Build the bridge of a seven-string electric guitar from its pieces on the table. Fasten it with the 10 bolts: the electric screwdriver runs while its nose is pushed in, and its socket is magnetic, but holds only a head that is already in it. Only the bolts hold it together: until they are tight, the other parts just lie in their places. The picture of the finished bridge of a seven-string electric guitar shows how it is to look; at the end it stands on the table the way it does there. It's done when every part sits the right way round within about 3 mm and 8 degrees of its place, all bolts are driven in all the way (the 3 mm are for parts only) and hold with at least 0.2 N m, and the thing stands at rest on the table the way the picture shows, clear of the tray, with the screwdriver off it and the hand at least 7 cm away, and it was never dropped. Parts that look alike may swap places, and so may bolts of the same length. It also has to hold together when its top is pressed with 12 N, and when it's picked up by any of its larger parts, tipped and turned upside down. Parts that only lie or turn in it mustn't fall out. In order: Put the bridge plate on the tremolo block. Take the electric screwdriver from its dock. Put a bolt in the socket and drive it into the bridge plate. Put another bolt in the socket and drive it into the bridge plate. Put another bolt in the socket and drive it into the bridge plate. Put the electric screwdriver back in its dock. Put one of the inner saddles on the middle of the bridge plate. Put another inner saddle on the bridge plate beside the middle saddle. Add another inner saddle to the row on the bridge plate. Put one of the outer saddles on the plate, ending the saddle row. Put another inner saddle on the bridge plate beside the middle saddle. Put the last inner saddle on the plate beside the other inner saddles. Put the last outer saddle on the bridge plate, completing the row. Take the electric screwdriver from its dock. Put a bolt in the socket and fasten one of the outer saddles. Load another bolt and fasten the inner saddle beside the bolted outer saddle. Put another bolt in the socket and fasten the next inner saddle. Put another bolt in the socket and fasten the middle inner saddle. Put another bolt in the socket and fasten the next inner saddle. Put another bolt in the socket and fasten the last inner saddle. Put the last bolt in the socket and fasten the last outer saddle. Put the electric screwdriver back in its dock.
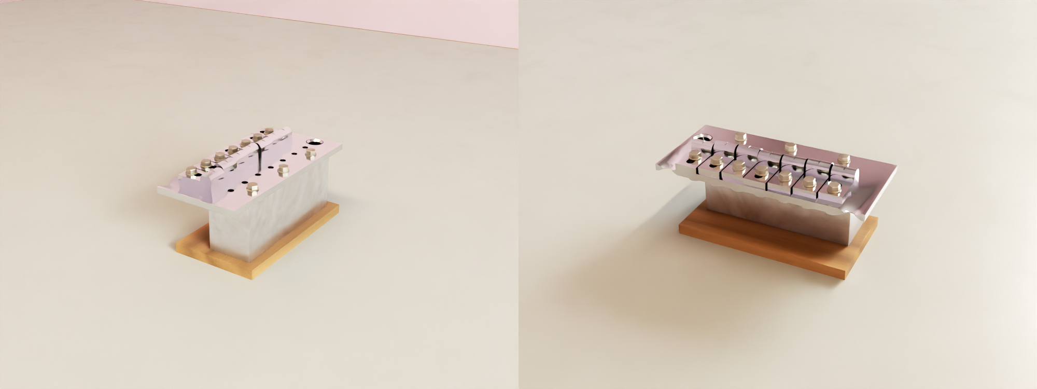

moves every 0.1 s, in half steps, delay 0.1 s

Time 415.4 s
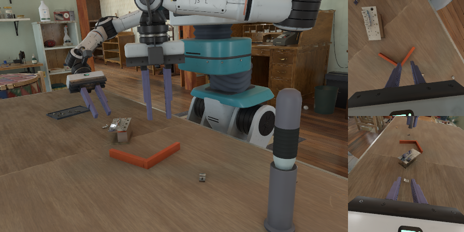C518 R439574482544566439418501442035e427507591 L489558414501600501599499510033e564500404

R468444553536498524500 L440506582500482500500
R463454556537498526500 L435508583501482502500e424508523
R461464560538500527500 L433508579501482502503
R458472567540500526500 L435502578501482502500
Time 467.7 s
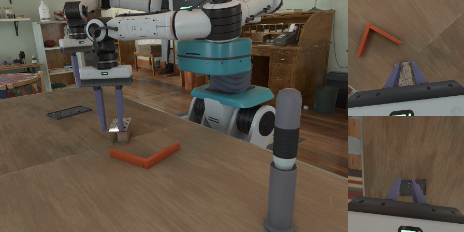C518 R417557518500600500418500443035e426475590 L455574439499600499400499501029e528505418

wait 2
L500498500
L503494501
L502486499
L500478500
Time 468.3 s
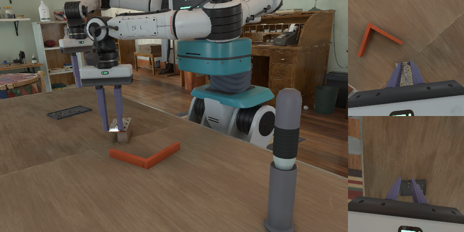C518 R417557518500600500418500443035e426475590 L456573438499600499400499501029e528504417

L498476501
L498480501
L500488500
hold
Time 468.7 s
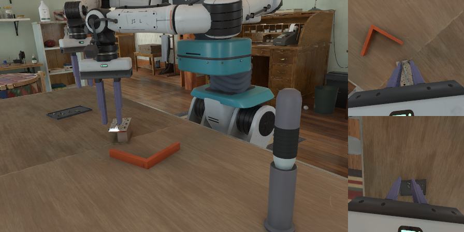C518 R417557518500600500418500443035e426475590 L456568439499600499400499501029e528502417

hold
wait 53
R500500500500502500496 L500498500500500500505
R496502501500508500500 L501492497500498500500
R491506501500520500493 L502484496500496500508
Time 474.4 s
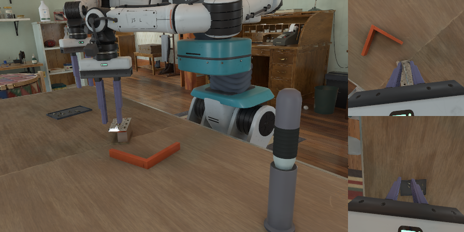C518 R417558518500600500417500444035e426475590 L456568439499600499400499501029e528502417

R488508503500534500500 L509472492499492503500
R483510507500550500496 L519460485498486504512
R478512510500566500500 L529450475498478504500
R472516512500576500496 L536442468499472506505
